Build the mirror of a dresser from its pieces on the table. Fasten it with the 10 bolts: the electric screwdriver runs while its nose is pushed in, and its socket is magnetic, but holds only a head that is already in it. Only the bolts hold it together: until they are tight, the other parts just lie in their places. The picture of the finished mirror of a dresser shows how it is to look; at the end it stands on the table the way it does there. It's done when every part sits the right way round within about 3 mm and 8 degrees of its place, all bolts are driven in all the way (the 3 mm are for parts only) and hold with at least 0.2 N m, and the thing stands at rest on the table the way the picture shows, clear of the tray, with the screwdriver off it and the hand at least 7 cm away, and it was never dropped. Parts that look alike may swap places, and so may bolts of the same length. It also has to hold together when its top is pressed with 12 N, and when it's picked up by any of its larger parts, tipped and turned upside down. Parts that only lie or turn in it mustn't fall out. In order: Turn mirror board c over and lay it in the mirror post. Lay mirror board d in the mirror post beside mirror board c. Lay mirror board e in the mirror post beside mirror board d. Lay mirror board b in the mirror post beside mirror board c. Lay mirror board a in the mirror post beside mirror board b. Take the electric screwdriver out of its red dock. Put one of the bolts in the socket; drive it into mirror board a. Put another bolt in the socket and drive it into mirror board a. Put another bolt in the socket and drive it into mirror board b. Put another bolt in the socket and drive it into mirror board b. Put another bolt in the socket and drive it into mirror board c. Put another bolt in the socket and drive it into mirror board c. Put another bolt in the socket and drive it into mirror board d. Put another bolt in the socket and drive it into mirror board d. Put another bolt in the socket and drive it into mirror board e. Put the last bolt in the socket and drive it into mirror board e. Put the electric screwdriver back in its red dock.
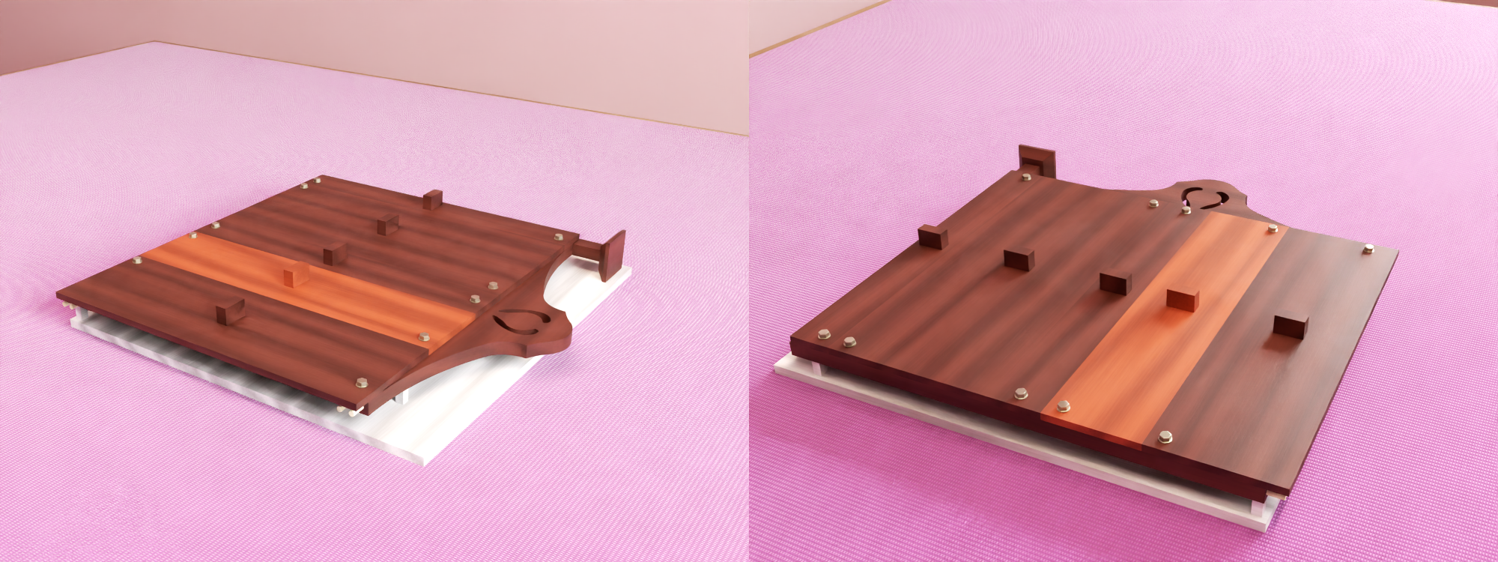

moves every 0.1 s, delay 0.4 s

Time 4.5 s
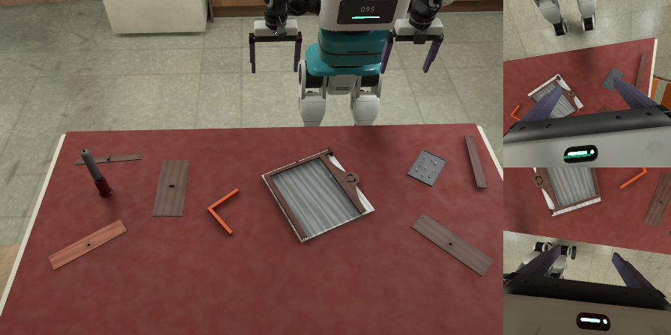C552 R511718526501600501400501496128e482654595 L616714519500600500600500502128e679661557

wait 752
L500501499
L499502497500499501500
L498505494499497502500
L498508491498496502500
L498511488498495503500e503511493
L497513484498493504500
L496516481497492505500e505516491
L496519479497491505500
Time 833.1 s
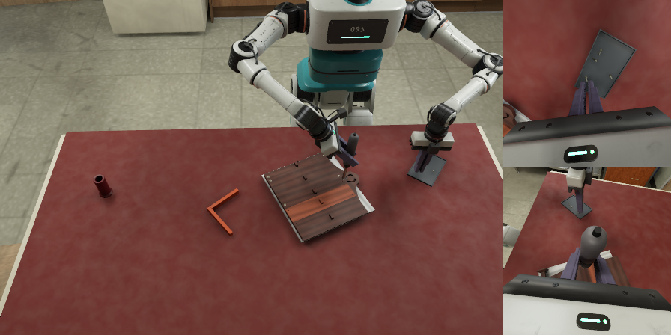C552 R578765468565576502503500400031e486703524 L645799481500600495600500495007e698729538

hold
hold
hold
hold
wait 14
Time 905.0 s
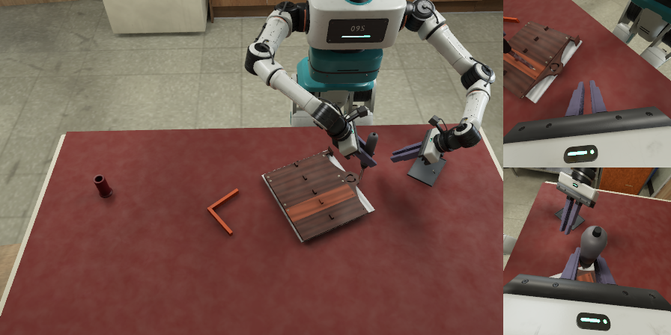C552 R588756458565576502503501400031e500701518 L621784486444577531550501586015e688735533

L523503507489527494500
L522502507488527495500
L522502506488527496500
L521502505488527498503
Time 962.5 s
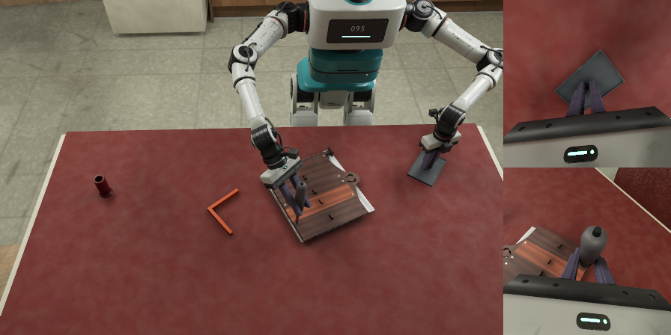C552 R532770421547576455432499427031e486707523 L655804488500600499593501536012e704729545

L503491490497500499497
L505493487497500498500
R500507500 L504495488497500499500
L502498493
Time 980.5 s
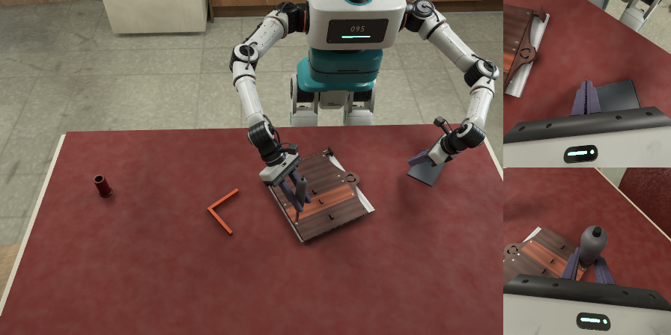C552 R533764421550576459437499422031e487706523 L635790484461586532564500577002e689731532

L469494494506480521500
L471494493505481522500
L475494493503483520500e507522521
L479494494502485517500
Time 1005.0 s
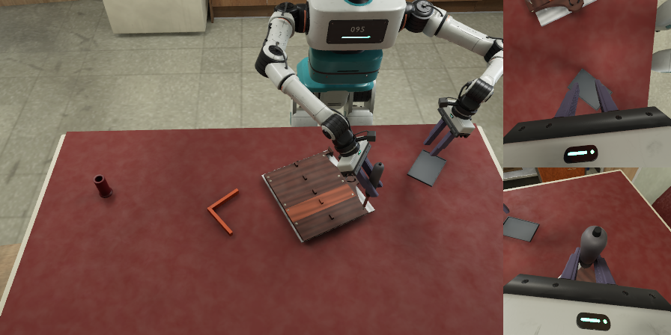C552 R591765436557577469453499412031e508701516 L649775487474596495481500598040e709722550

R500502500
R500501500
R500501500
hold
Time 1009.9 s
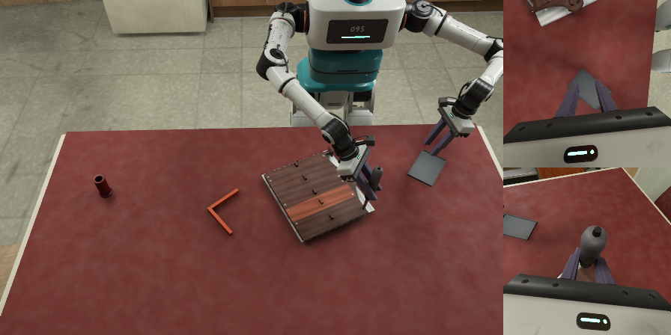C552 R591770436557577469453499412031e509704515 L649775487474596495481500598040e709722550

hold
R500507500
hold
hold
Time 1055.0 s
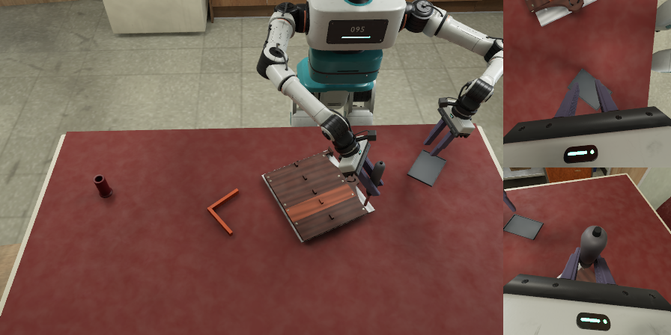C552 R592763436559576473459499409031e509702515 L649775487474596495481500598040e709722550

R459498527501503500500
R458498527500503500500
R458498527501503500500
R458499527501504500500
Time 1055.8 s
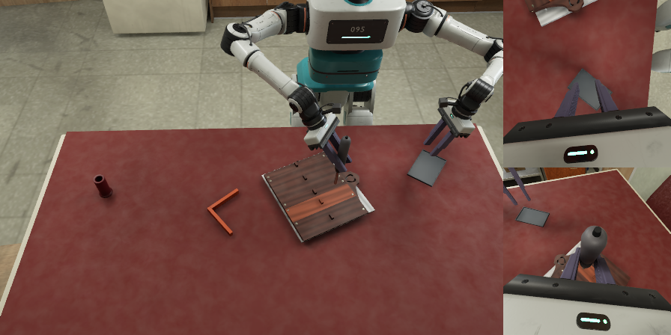C552 R564754453556576468451499413031e479691531 L649775487474596495482500598040e709722550

R458500527500504500500
R459500526501503500500
R462499522501503500500
R468500519
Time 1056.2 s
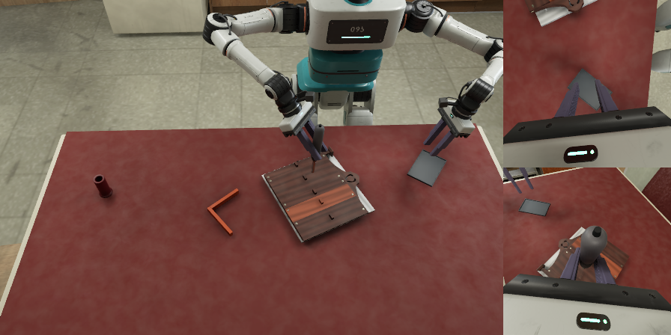C552 R546753465554576465446499416031e463691547 L649775487474596495481500598040e709722550

R477500514500501501500
R485500509500501501500
R493499504
hold
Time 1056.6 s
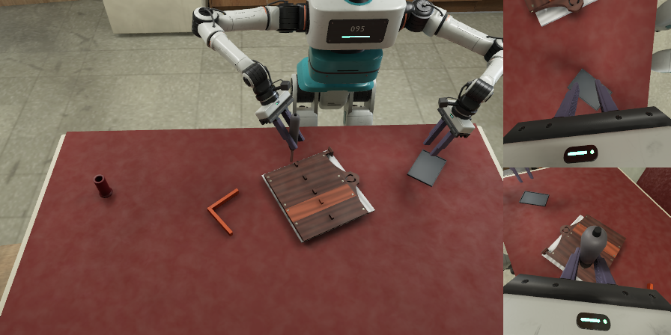C552 R528753476552576462441500419031e452698565 L649775487474596495482500598040e709721550

hold
hold
hold
hold
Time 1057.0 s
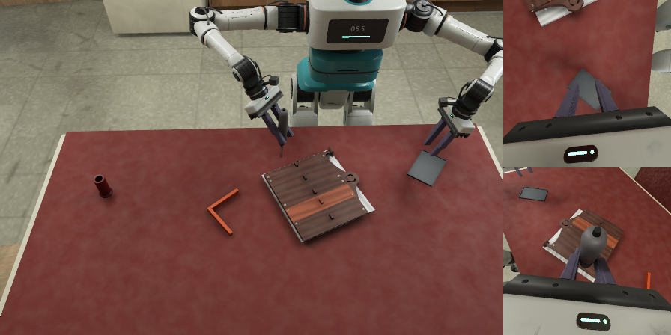C552 R521753480551576461440499420031e449702572 L649775487474596495481500598040e709721550

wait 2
B500500501
R501499499 L502500502 B500500506
R505499498500499500500 L505500503500499500500 B500500512
R510499496500498500500 L509500505500498500500 B500500519
R512499495500497500500 L511500507500497500500 B500500526
R513499494500497500500 L512500507500497500500 B500500533
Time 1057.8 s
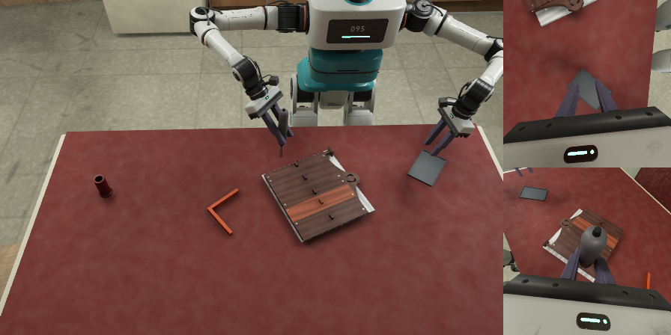C552 R521753480551576461440499420031e449702572 L649775487474596495481500598040e709721550

R513499495500498500500 L511500508500497500500 B500500539
R513499496500498500500 L511500508500497500500 B500500545
R512498496499497500500 L510500508500497500500 B500500550
R512499497499497500500e508492490 L509500508500498500500 B500500555
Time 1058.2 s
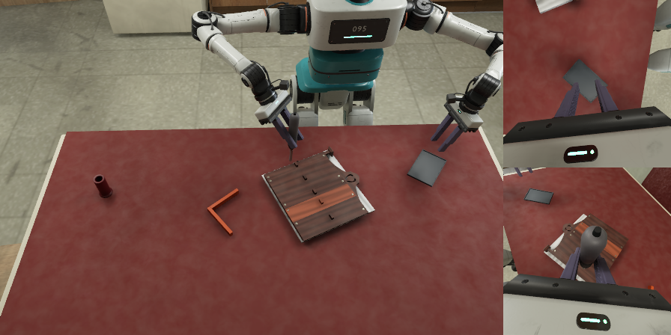C552 R532754475555576466447500415031e453700560 L659775493475597493473500596040e714721561

R512499499500498500500 L508500508500498500500 B500500560
R511498499500498500500 L508500509500497500500 B500500565
R510499499500498500500 L507500509 B500500569
R509499500500498500500 L505500508500498500500 B500500573
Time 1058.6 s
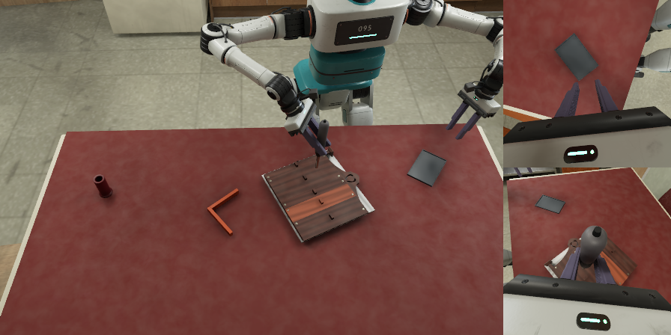C552 R553753469559577474461500408031e464697538 L675775506477597489459501591040e720720585

R508499501 L504500507 B500500576
R507499501499499500500 L504500506500499500500 B500500578
R506498501499499500500 L503500506500499500500 B500500580
R504498501500499500500 L501500505 B500500581
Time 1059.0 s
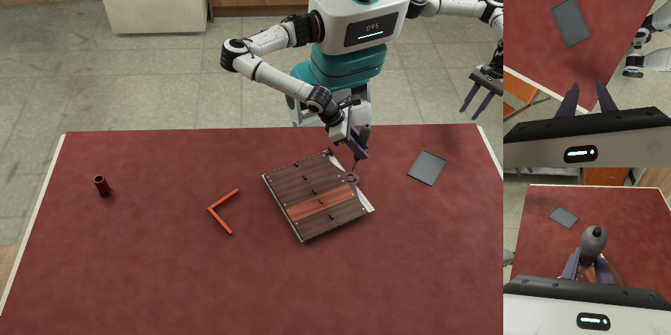C552 R589754465564577491486500401031e483695512 L697775533480597483437501577040e722719617

R503499501 L501500504500499500500 B500500582
R502499501500499499500 B500500583
R501499501 L500500502 B500500583
B500500581
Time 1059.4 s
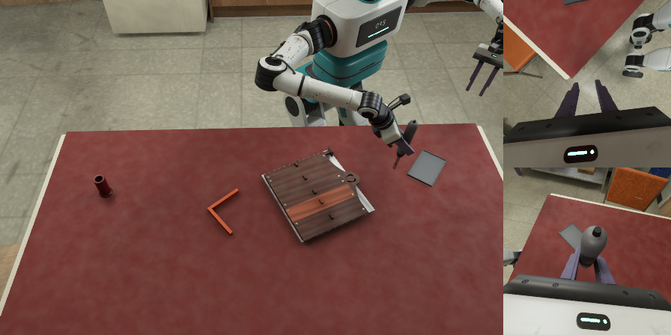C552 R625754471564577507512499401031e511694489 L712775565486597478419501558040e714718653

R499499500 L500499499 B500500580
R497499499500501500500 L500499497 B500500578
R496499498 L500500496 B500500575
R496499497500501500500 L500500496500501500500 B500500572
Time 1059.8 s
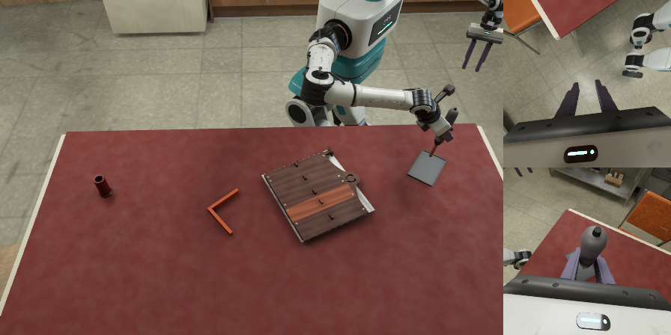C552 R659754487560576524538500408031e544694474 L718775600492597475406501535040e696718686

R496499496500501500500 L501500495 B500500569
R495498495500502500500 L502500494500502500500 B500500565
R495498493 L502500493 B500500560
R495499492500502499500 L502500492500502500500 B500500555
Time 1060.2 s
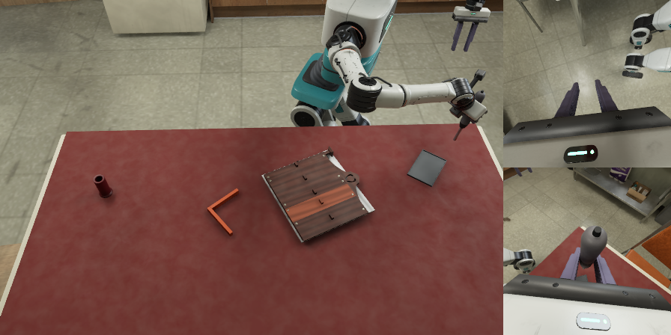C552 R681754505553577536557500418031e575694468 L716775628497596474401501514040e674718710

R494499491500502499500 L503500491501502500500 B500500550
R493499491500502500500 L504500490501502500500 B500500545
R494499490500502500500 L505500490500502500500 B500500539
R494499489500503500500 L505500489500503500500 B500500532
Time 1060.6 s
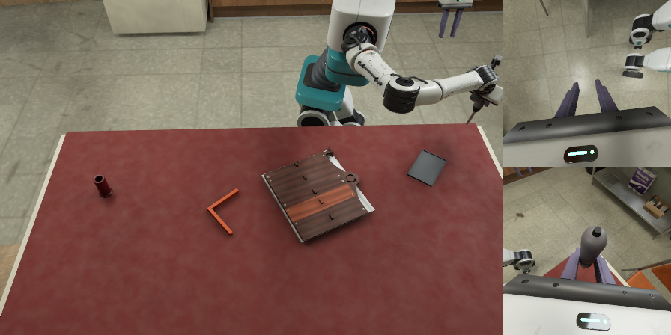C552 R698753525545577545571500430031e600695469 L709775652502596474400501495040e653719724

R493499488500503500500 L506499488500503500500 B500500525
R493499487500503500500 L506499488500503500500 B500500519
R494499487500503500500 L506500488500503500500 B500500512
R493499488500503500500 L506500488500503500500 B500500505
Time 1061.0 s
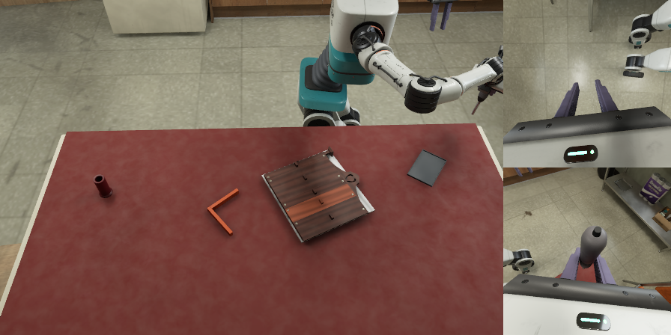C552 R708753540540576551580499439031e615697470 L702775668505597475402501482040e640720730

R493500488500503500500 L506500488500503500500 B496500501
R495499489 L505500490500502500500 B487500500
R495498494500501500500 L502500495 B476500500
L500499498 B466500500
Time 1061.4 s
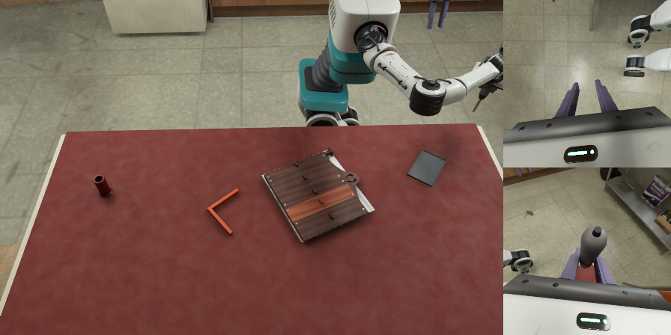C552 R709753542539576551580499440031e617699470 L701775670506597475402501481040e637721730

R498498499 B457500500
R499499499 B449500500
B443500500
L499499500 B438500500
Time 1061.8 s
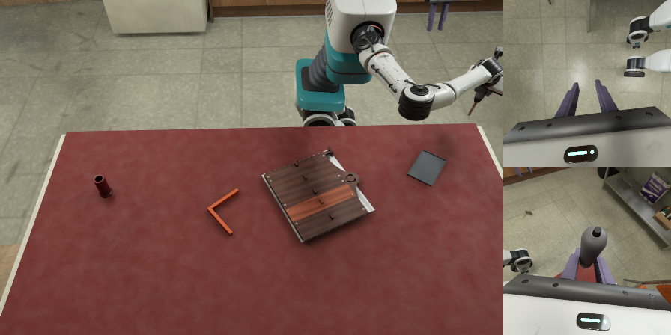C552 R702754538540577550579499438031e608702469 L698776666504597475401500484040e636722728

L499499500500501500500 B436500500
B435500500
L500500500 B436500500
B438500500
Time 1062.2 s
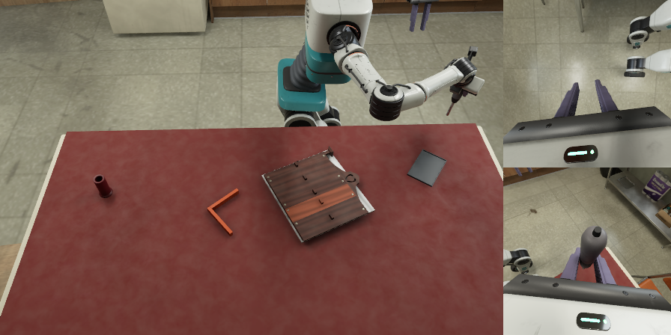C552 R683754538540577550578499438031e586702469 L679776666504597474401500484040e614722728

B442500500
B448500500
B456500500
B465500500
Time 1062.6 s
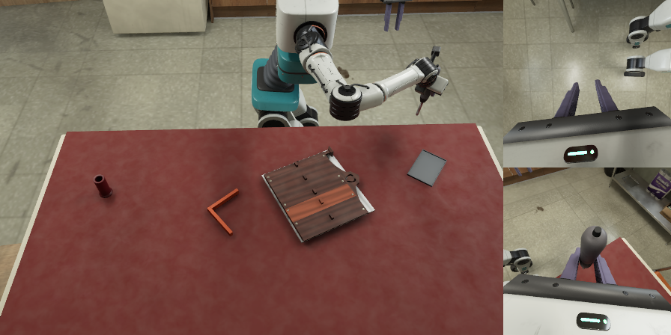C552 R650753538541576550578499438031e557702469 L647775666504597474401500485040e585722728

B474500500
B484500500
hold
R500500499 L502501499e501496500 B500500496
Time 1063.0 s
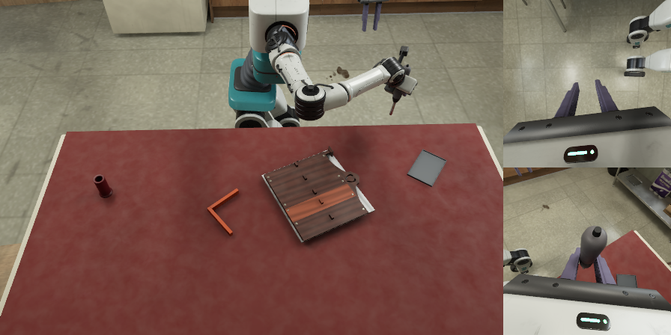C552 R627753539541576550578499438031e533702470 L623775667505597474401501485040e562722728

R499500496500501501500 L503501496500501500500 B501500490
R495499491500502500500 L504499491500502500500 B500500483
R493498488500503500500 L505499488500502500500 B499500476
R492499488500503500500 L505500487500503500500 B499500469
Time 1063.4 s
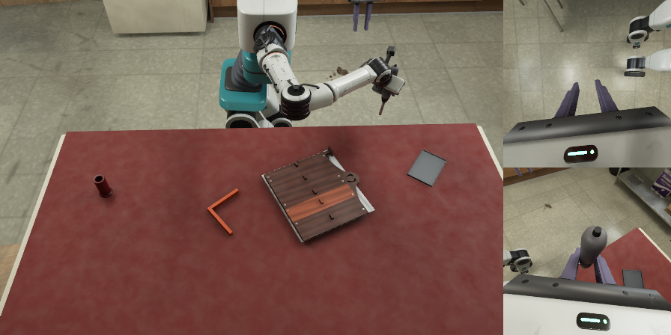C552 R619753539541576550578499438031e525702470 L615775667505597474401501484040e554722729

R492499489500503500500 L505500488500503500500 B500500463
R492499489500503500500 L504499488500503499500 B500500457
R492499489500502500500 L504500488500503499500 B500500451
R491499490500502500500 L503500488500502500500 B500500446
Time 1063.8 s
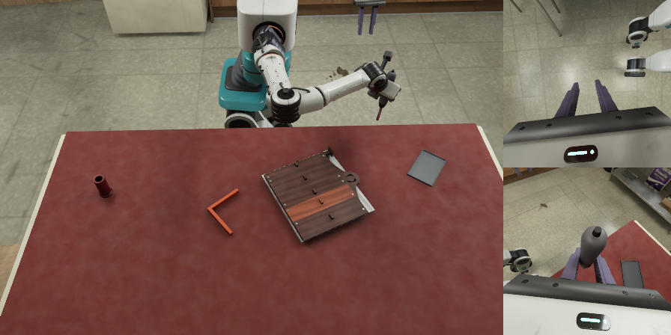C552 R614753530544577547573499432031e515704468 L620775657502597474400500492040e563722723

R491500492500503500500 L502500488500502500500 B500500441
R492500493 L501500490500502500500 B500500437
R492499494500502500500 L500500490500502500500 B500500433
R492499494500502500500 L500500491500502500500 B500500429
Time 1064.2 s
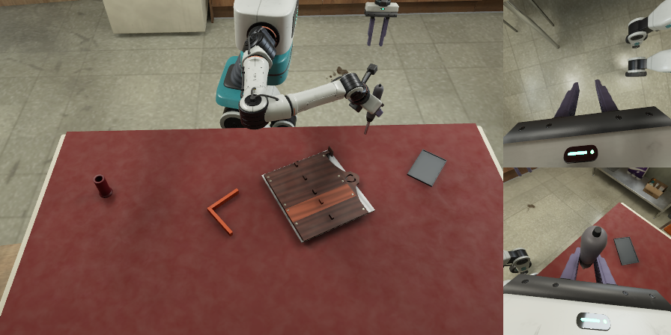C552 R601753513551577540562499422031e491708466 L626775639499597474400501507040e582722709

R492499495500502500500 L500500491500502499500 B500500425
R492499496500502500500 L499499492500502499500 B500500422
R493499497 L499499494 B500500421
R495499499 L499500495500501500500 B500500419
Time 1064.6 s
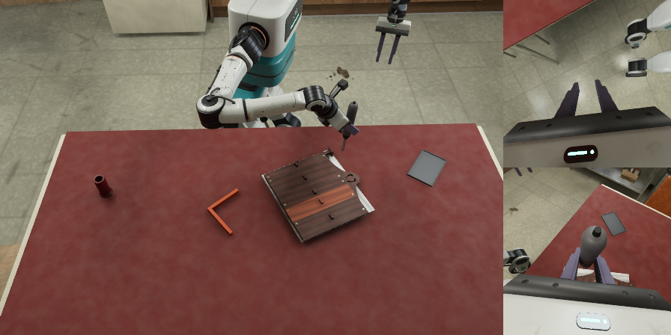C552 R578754492558576527544499410031e460711472 L630775609493597475404500529040e602723687

R497499499500501500500 L499500496 B500500418
R497499499 B500500418
L499499499 B500500418
B500500418
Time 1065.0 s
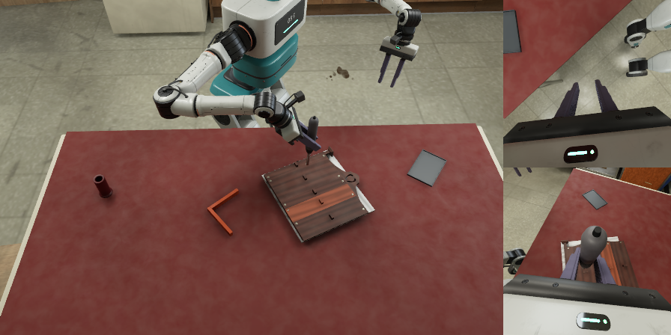C552 R546754475564576511518499402031e426714486 L627775574487597478415500553040e619723656

L500500500 B500500419
R501499500 L501500501 B500500422
R503499500 L502500503 B500500424
R505499500500499501500 L504500504499499500500 B500500427
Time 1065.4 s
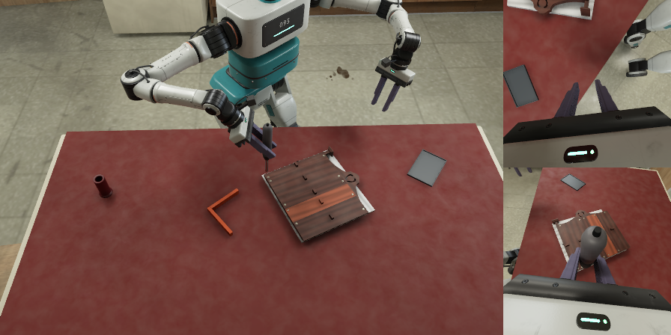C552 R505753466564576492489499401031e398715509 L612775537481597483434500575040e628723622

R506499500 L504500504 B500500430
R507499499500498500500 L505500504500499500500 B500500434
R507499498 L506500505500498500500 B500500438
R508499497500498500500 L507500505500498500500 B500500443
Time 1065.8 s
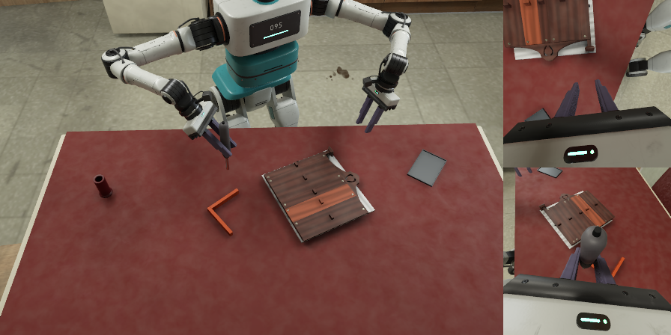C552 R472753468560576477465499406031e377714536 L592775512477597488454500589040e628723590

R509499497500498500500 L508500506500498500500 B500500449
R510499496500498500500 L509500506500498500500 B500500455
R511499496500498500500 L510500506500497500500 B500500460
R511499495500498500500 L510500506500497500500 B500500466
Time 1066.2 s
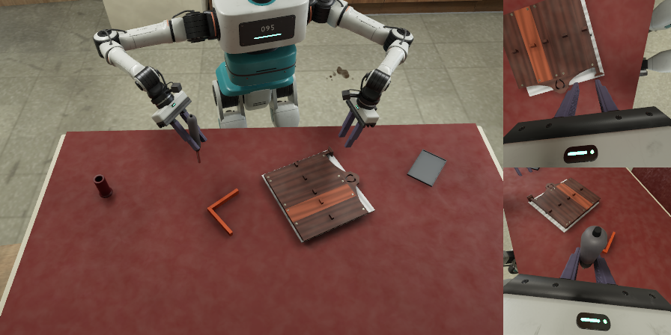C552 R447753475555577466449499414031e366712559 L573775496475597492472500596040e624723566

R511499495500497500500 L510500506500498500500 B500500472
R512499494500497500500 L512500506500497500500 B500500479
R512499493500497500500 L512500506500497501500 B500500486
R513499493500497500500 L513500506500497501500 B500500493
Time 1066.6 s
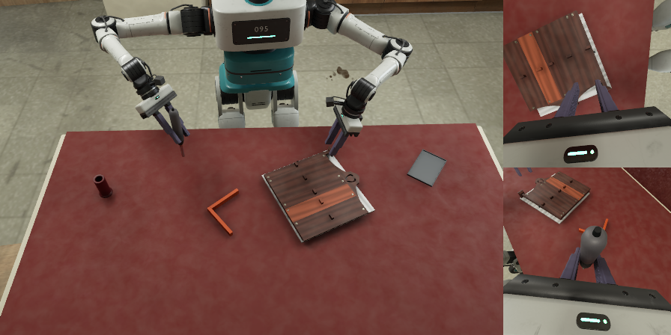C552 R433753482551577460439499421031e362709574 L561775488475597495482501598040e619722552

R513499494500497500500e504488487 L512500507500497500500
R511499495500498500500 L510500506
R506498496 L507500504500499500500
R503499499500499500500 L503500502500499500500
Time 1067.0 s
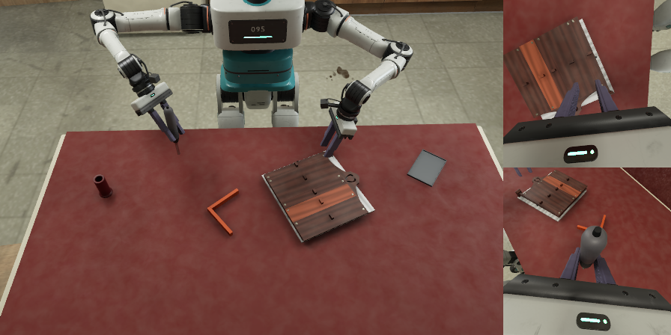C552 R430754484550576459437499422031e361706577 L557775486474597495485501599040e619722548

hold
R501499500 L502500500
hold
hold
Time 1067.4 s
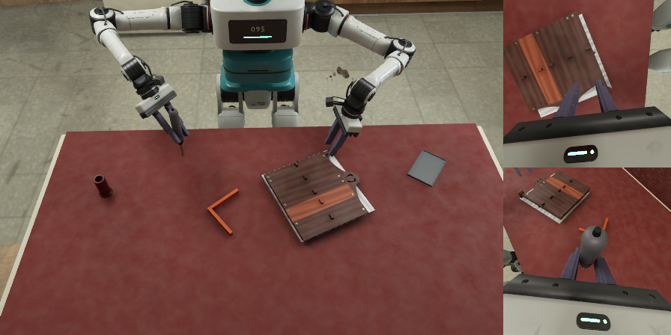C552 R434754482551577461440499420031e362702573 L561775488474597495482501598040e622722552

hold
hold
hold
hold
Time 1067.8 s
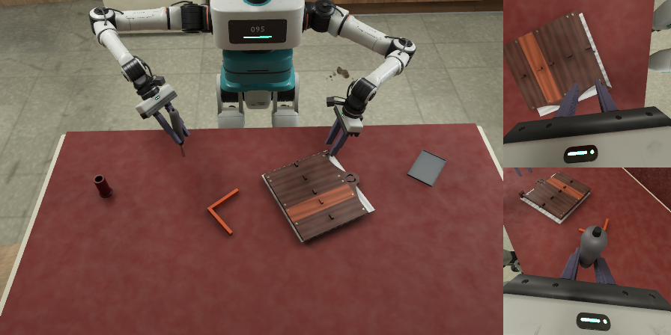C552 R434754481551577461440500420031e362701573 L562775489475597494481501598040e622722552

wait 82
R499499500
R494499498
R487499496500501500500
R476499493500503500500
R467498490500503500500
R460498488500503500500
R455499486500504500500
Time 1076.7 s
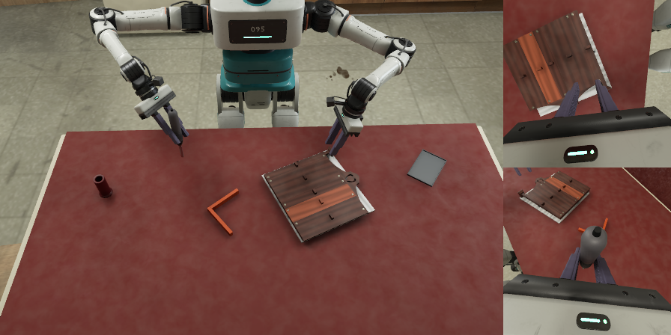C552 R433754481551577461440500420031e362702573 L562775489475597494481501598040e622722552

R454499486500504500500
R454498486500504501500
R453498486500505501500
R453498486499505501500
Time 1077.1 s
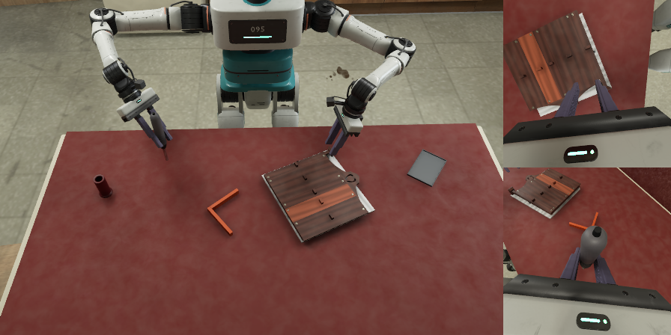C552 R417753476550576459436500423031e361704575 L562775489474597494481501598040e622722552

R453498486499504500500e503494492
R453498486500504500500
R453497485500505501500
R455500487500505501500
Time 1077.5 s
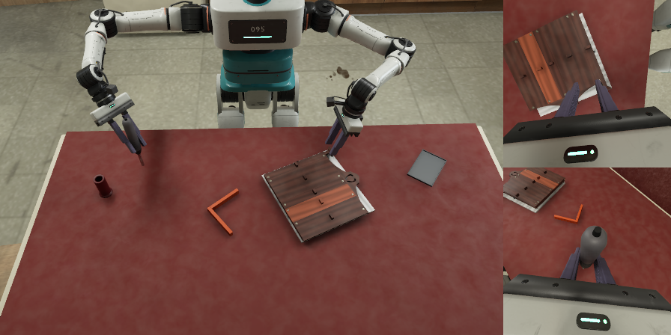C552 R396753469547576456432500427031e361704575 L562775489475597494481501598040e622722552

R459500488500504501500
R464499490500503501500
R474498492499503501500
R482499495
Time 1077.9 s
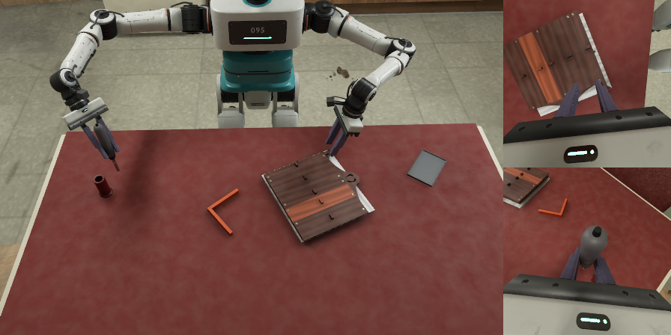C552 R378752464545576453428500431031e363702570 L562775489475597494481501598040e622722552

R491498497500501500500
hold
R500499500
hold
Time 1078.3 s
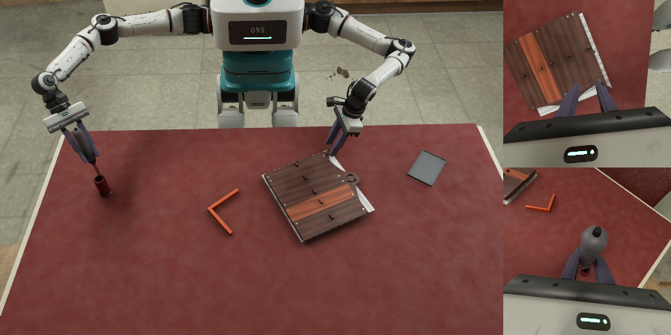C552 R363752459542576451425499434031e366701561 L562775489475597494481501598040e622722552

hold
hold
hold
hold
